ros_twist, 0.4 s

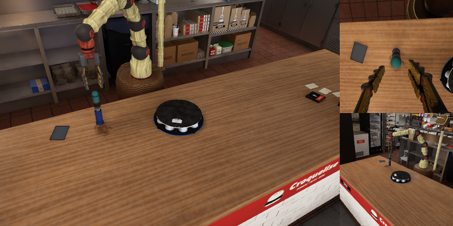R 460 -432 263, 2 0 -100, -2 100 0, 60. Base. Camera 1682 -622 988, -70 37 -61, 45 89 3

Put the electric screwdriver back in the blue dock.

finished: true
